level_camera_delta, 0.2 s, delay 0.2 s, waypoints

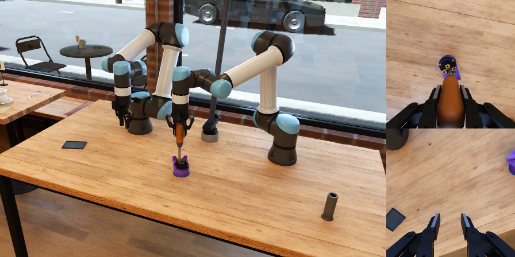R -306 704 1509, 0 100 0, 69 0 -72, 40. L -33 687 1400, 1 100 1, -98 1 18, 35. Camera 1664, 2 43 90, 100 -4 0

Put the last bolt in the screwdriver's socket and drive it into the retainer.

R500500500500500499500 L500502500500499502490
